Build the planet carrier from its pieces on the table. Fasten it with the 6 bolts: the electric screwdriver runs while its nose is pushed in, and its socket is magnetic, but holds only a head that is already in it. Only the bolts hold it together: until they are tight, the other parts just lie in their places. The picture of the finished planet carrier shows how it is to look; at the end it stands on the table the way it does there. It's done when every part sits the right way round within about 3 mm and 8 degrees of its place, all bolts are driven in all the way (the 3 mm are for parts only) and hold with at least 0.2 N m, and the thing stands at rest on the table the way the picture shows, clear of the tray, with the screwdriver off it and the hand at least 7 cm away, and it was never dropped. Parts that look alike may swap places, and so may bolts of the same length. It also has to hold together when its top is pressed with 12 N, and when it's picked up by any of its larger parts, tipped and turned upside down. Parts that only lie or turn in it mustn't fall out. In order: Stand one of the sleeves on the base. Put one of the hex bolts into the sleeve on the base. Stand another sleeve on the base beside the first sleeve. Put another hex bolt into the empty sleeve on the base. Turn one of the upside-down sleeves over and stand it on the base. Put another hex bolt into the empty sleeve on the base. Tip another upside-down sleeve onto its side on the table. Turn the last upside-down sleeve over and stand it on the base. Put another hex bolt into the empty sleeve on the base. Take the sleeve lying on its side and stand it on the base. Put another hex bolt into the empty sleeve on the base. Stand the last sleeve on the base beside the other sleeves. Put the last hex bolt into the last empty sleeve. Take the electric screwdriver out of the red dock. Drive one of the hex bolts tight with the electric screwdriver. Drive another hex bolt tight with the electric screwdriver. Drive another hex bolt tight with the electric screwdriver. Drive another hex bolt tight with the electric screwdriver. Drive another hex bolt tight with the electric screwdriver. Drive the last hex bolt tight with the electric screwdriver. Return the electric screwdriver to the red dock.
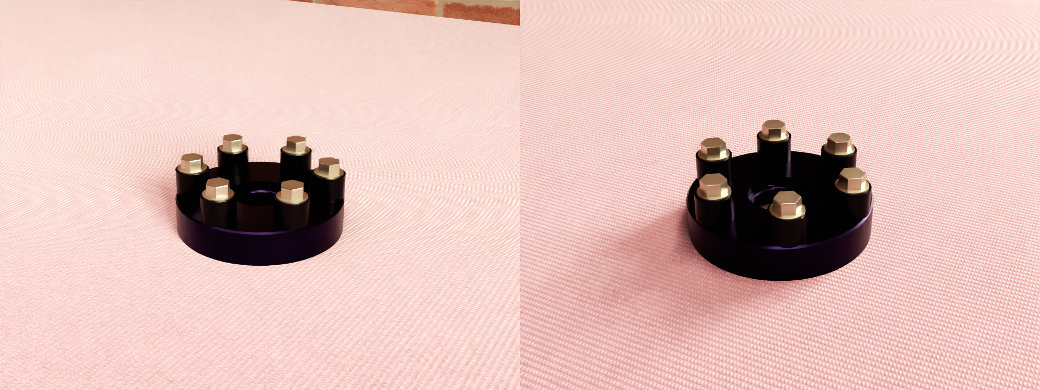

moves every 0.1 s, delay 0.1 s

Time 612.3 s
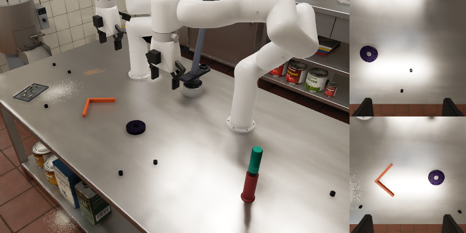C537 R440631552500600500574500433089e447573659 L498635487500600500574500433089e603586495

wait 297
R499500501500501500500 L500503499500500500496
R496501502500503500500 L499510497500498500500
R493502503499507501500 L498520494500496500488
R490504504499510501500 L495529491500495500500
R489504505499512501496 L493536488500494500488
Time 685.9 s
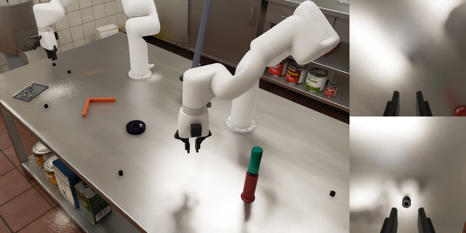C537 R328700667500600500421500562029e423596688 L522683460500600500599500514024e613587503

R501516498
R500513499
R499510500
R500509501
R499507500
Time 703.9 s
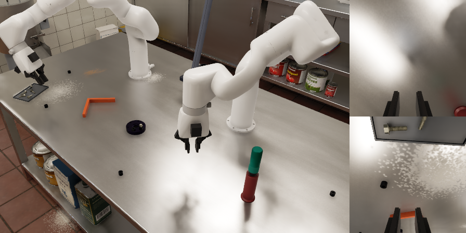C537 R347687579546587484532500595020e416596603 L522683460500600500599500514024e613587503

R459517522497511495500
R467517518497509496500
R474515515498508497495
R483511510
R491510505499502499500e492513503
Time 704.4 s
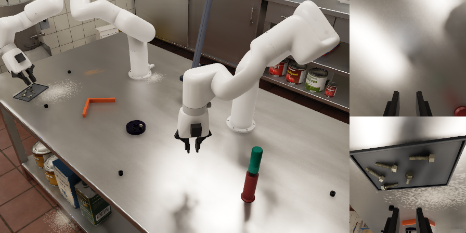C537 R327694590549582472549500587023e397612611 L522683460500600500599500514024e613587503

R497507501499501500506
R499503501
hold
hold
hold
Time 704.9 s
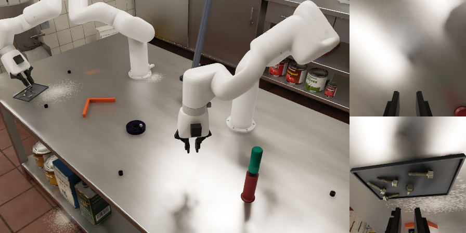C537 R325697591549582470551500586018e395615612 L522683460500600500599500514024e613587503

hold
hold
R500500500
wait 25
R500504500500502500500
R501510501500506500500
R501514502500507499500
R500513502500507500500
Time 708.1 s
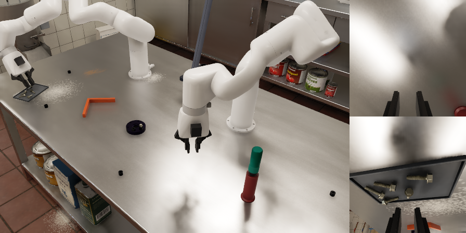C537 R325700591548582468556500583018e395615611 L522683460500600500599500514024e613587503

R500511501
R501509501500502500500
R500508500
R499508501
R499505501
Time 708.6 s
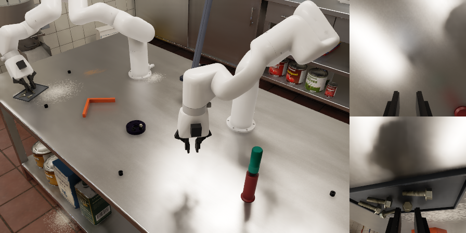C537 R325705592546582466560500580018e395616611 L522683460500600500599500514024e613587503

hold
R500500500
R500500500500500500481
hold
hold
hold
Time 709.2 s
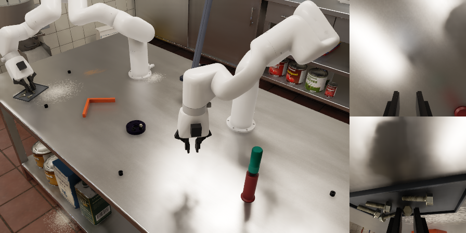C537 R325706592546582466560500580014e394616611 L522683460500600500599500514024e613587503

hold
hold
hold
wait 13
R500498500
R501492499
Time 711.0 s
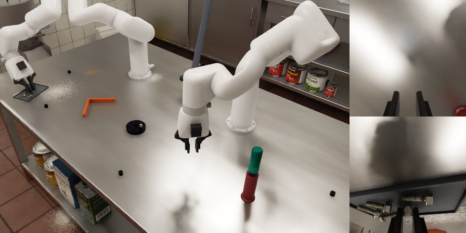C537 R325706592546582466560500580013e394616611 L522683460500600500599500514024e613587503

R501484499500500501500
R505476496501497502500
R509474492503493503500
R515476485504488504500
R518482481504484505500
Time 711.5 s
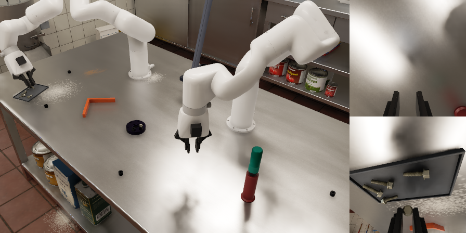C537 R327697590545583469556500583013e399610610 L522683460500600500599500514024e613587503

R521486477504482507500e526483480
R521488476504482508500
R523490474503482508500
R523493477503483508500
R523495478503483508500
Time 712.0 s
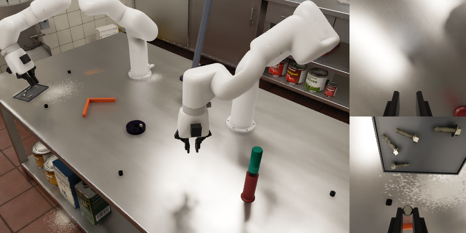C537 R338690579541590487529501596013e412601602 L522683460500600500599500514024e613587503

R523495478502482508500
R522493479501482509500
R521493480501483509500e530485496
R523494477500482509500
R523495477500482508500
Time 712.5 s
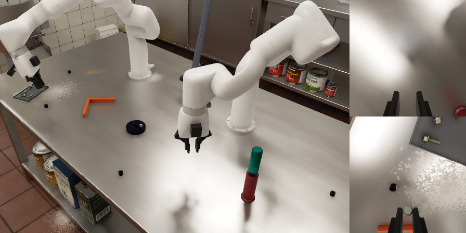C537 R349687568529596500498501600013e428592599 L522683460500600500599500514024e613587503

R523494477499482508500
R523494476499483508500
R524496477498483508500
R523497478497483509500
R522497480497483508500
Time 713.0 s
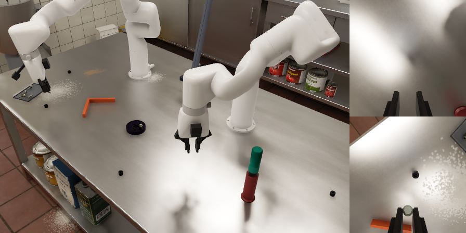C537 R362684557514599505467500594013e440585602 L522683460500600500599500514024e613587503

R523497480496482508500
R523497482496482508500
R525498484495482507500
R527499483495483506500
R527499484495483507500
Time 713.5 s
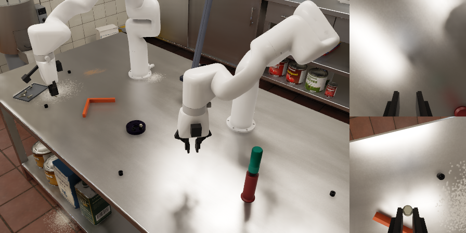C537 R374683547499600499439500579013e448578611 L522683460500600500599500514024e613587503

R528500483494483506500
R528500483493482506500
R527501483493482505500
R528501483493482505500
R528502485493483504500
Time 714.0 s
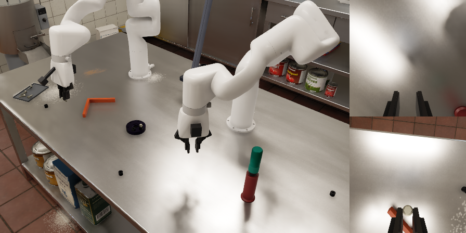C537 R390683538491598485416500554013e450574622 L522683460500600500599500514024e613587503

R529501485492483504500
R527501488492483503500
R528501489491482503500
R528502490492483502500
R532504490491482502500
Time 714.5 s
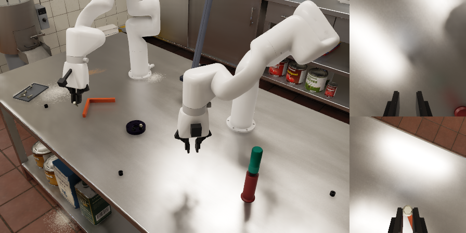C537 R403683532491595470404500528013e450573627 L522683460500600500599500514024e613587503

R532504491491482501500
R531505493492483501500
R532503492491483501500
R533504492492483500500
R534505492492482499500
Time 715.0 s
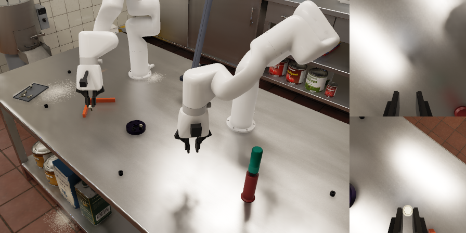C537 R419685528502589454400500496013e452572628 L522683460500600500599500514024e613587503

R535504491492482499500
R535505492492482498500
R534505491492482497500
R532507493492483497500
R533507493492482496500
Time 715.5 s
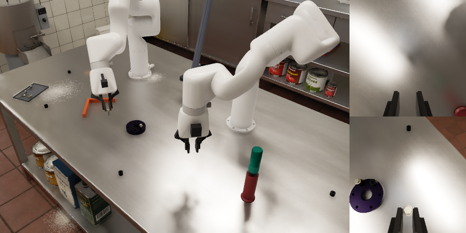C537 R437688524520581446406500465013e454573626 L522683460500600500599500514024e613587503

R532507493493483496500
R529509493494485496500e506504485
R525511495495487496500
R520513496495489497500
R511512496497493498500
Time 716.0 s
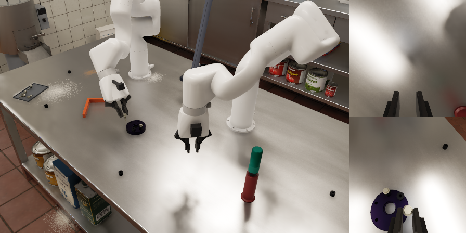C537 R453692521541573445420501440013e457575619 L522683460500600500599500514024e613587503

R506511498499496499500
R501506500
hold
hold
hold
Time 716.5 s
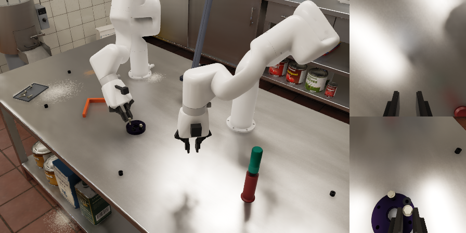C537 R456696520546570446424500435013e458577614 L522683460500600500599500514024e613587503

R500500500
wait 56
R502501499
R503501498
R504501497
R504501496
R504502496
R504501496
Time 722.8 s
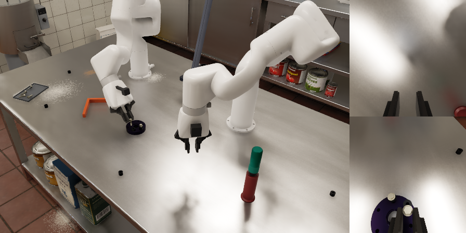C537 R458697519546570446424500435013e458577613 L522683460500600500599500514024e613587503

R502501496
R504502496
R502502497
R503501497499500500500
R501501498
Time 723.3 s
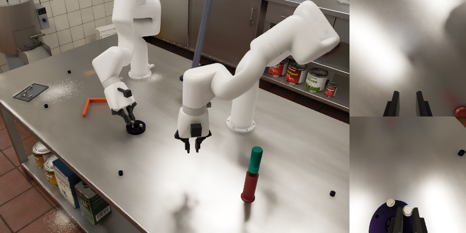C537 R460698517546570446424500435013e459578611 L522683460500600500599500514024e613587503

R501502499
R500502499
hold
R500501500
R500501500
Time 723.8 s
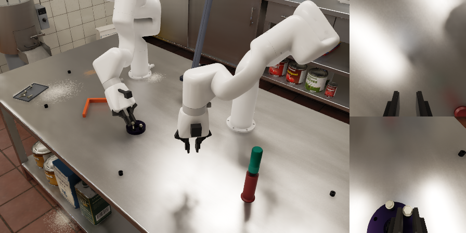C537 R460699516546570446424500435013e459579610 L522683460500600500599500514024e613587503

R500502500
hold
R500502501
R500503501
R500505501
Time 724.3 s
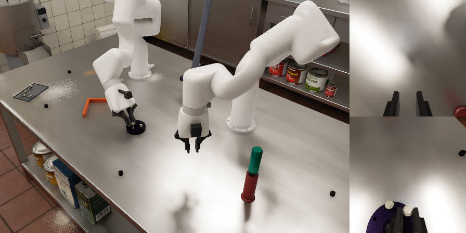C537 R460699516546570446424500435013e460579610 L522683460500600500599500514024e613587503

R499506500
R499506500
R499505500
R500503500
hold
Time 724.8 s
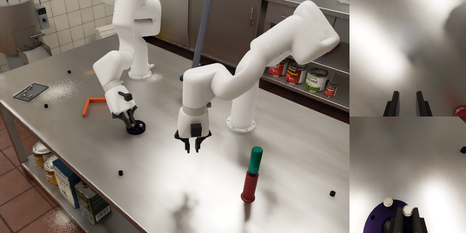C537 R460702517546570446424500435013e460580608 L522683460500600500599500514024e613587503

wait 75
R500500500500500500515
R500500500500500500505
hold
hold
hold
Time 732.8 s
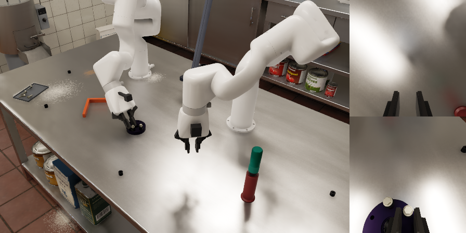C537 R460702517546570446424500435019e460580607 L522683460500600500599500514024e613587503

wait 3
R500499500
R500492500
R500484499
R499474499500501500500
R497469502501503500500
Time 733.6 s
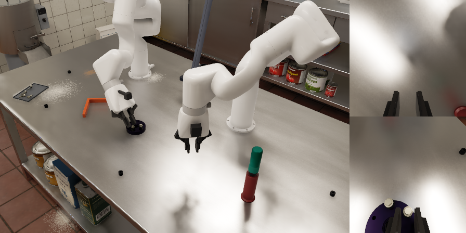C537 R460699517546570445424500435018e459579610 L522683460500600500599500514024e613587503

R490465506502507501500
R484466510504512503500
R479471512505516503500
R479479513506518503500
R478486514507518502500
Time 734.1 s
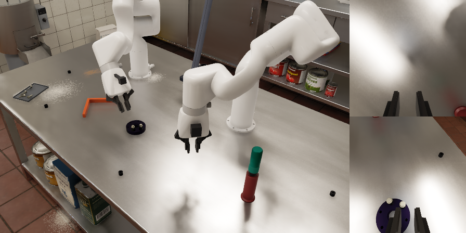C537 R454683520535574442415500448018e455573627 L522683460500600500599500514024e613587503

R480488512506518502500
R477491514506519502500
R479493515506518502500
R477493515506518501500
R479495513506518500500
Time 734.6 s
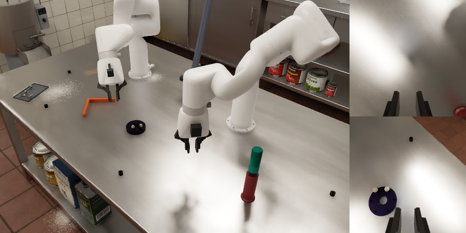C537 R442677527513581443402501479018e452571639 L522683460500600500599500514024e613587503

R477496513506519500500
R479498514506518500500
R477499514506518499500
R479500513506518499500
R478499513506519498500
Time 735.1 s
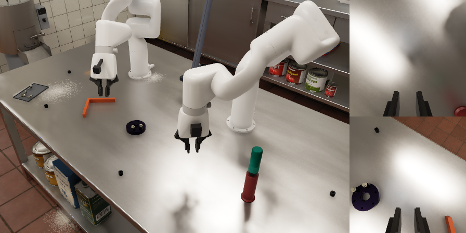C537 R431675534496587451401501511018e456571646 L522683460500600500599500514024e613587503

R479498512506518498500
R478498513506518498500
R480498513506518498500
R479498514505519497500
R479499514505518496500
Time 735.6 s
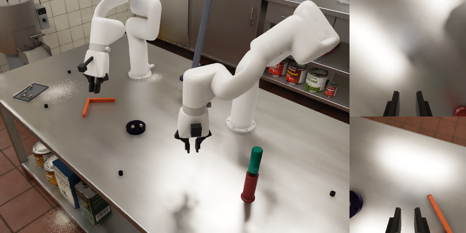C537 R419674540484592464410502543018e461571647 L522683460500600500599500514024e613587503

R479500513505518496500
R479501513505518496500
R479502514505518496500
R478500515504519495500
R481501514504518495500
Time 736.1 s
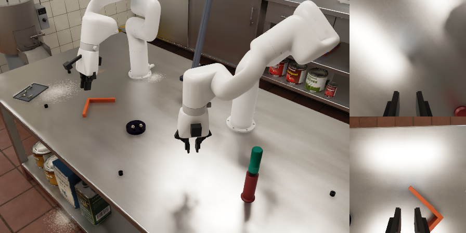C537 R408675547481596478429503570018e461571645 L522683460500600500599500514024e613587503

R481502515504518495500
R482501513504518495500
R480501514503518495500
R481502513502518494500
R480503514502519494500
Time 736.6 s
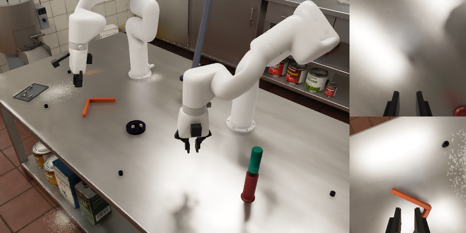C537 R398675554485598489456503590018e459571641 L522683460500600500599500514024e613587503

R480501514502518494500
R480501515501518494500
R479500515501518494500
R480502514501518494500 L500499500
R478502513500519494500 L499493500
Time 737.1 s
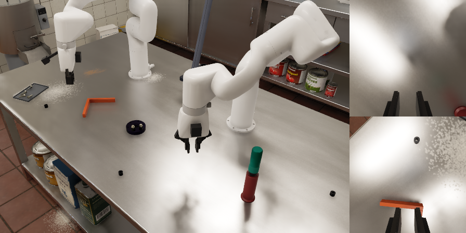C537 R388676562493600496488503599018e453571638 L522683460500600500599500514024e613587503

R480502513499518494500 L497486499501498500500
R480502513499517494500 L493481499504494501500
R479503514499518494500 L489480500507490501500
R480504514498518494500 L485484500509487502500
R479503514498519494500 L483491501510485502504
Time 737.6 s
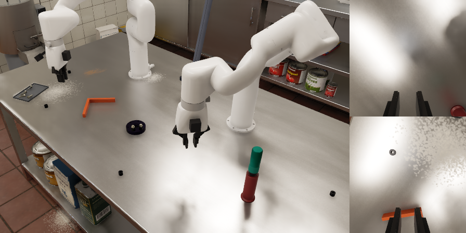C537 R377677568503600496521503598018e447572635 L520676459498600505598500522024e613587502

R480503513498518494500 L484498502511484503500e491502488
R480503512497518495500 L482499502510484504500
R479505512496518495500 L483502500510484505500
R479506513496518495500 L481504500509484505500
R480506513496518495500 L482506499509484506500
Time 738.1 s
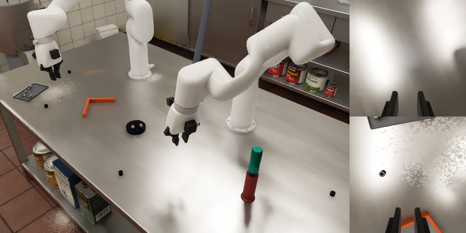C537 R366679575511599488552504585018e440573633 L510674460489597521588500548028e608587497

R480505513496519496500 L481506500509484507500
R481507512496518496500 L483507499509484507500
R480507512495518496500 L482507500508484508500
R479507512494519497500 L481508500508483509500
R479505511494519497500 L481508500507483509500
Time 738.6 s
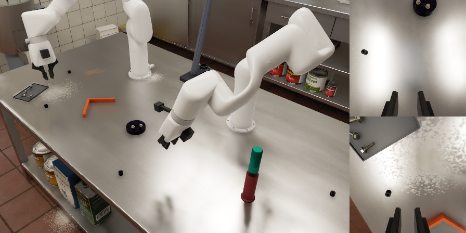C537 R355683581514597478577504563018e434575633 L501677459470591530571500571028e607590492

R480505510494518497500 L482509500506484509500
R479506512495518498500 L481510501506484509500
R479508514495518498500 L482511501505483510500
R479508514494518498500 L482511501505483510500
R478507516493519499500 L483511499504483511500
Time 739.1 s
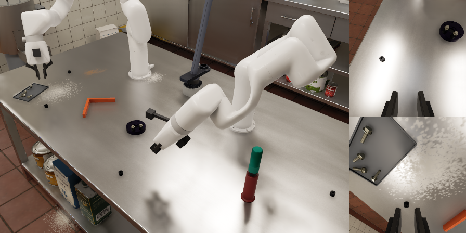C537 R344686587509593465594504534018e428577633 L491682459448581528547499588028e609595488

R478506515493519500500 L482511498503483511504
R479507512494518500500 L483512499503484511500
R478508512494519500500 L482512499502484511500
R477508512494519501500 L483514499501483511500
R478508512494518501500 L481513500500483512497
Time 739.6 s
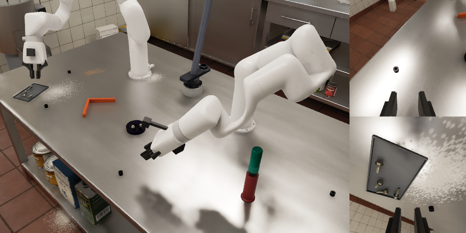C537 R333689594496588453600504500018e423579633 L482688458428568515519499598032e608601481

R480508511494517501500 L483515499500484511500
R482507511495516502500 L484515500500485510500
R485508510496514502500 L486516501499488509500
R487509508496511502500 L489517502499490507500
R490510505497508501500 L493514499499493504500
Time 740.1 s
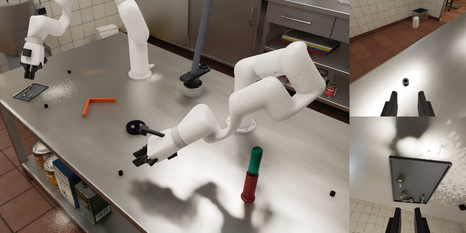C537 R322693600480584449596505471018e418582634 L474695457416554495493499600029e599612469

R494509502499504501500 L496510500499496502500
R497506501 L498506499
L499503500500499501500
hold
hold
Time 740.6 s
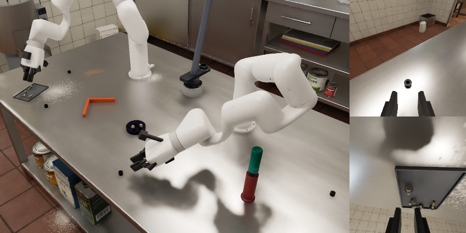C537 R319697601475582448593505464018e415584634 L472700457414550488486500599029e594619465

L500499500
hold
R500500500500501500500
hold
hold
hold
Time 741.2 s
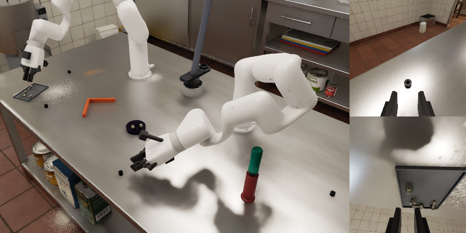C537 R320697601475582449593505463018e415583634 L472700457414550488486500599029e594619465

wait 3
L499500500
L494503499
L488505499
L483507498
L480508498
L482508498
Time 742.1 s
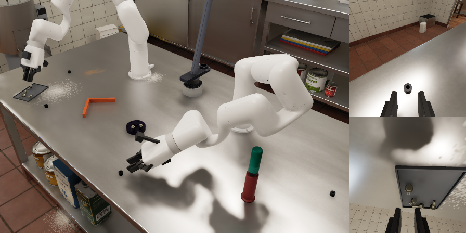C537 R319697601475582449593505463018e415583634 L467702456414550488486500599029e590621463

L485507499
L489506498
L492506498
L494506499
L495505500
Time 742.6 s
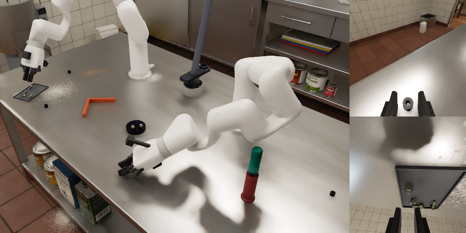C537 R319697601475582449593505463018e415583634 L460706455414550488486500599029e583625461

hold
hold
L500500500500500500479
L500500500
hold
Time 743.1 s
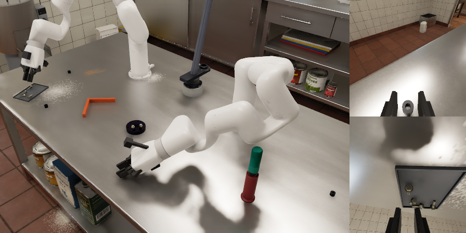C537 R319697601475582449593505463018e415583634 L459707455414550488486500599029e581627461

hold
hold
hold
hold
hold
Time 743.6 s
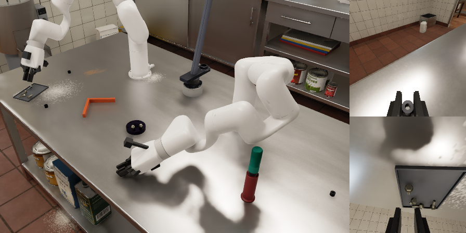C537 R319697601475582449593505463018e415583634 L459707455414550488486500599016e581627461

hold
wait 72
L500500500500500499500
L499499500500500495500
L498498500501500491500
L497497500502500487500
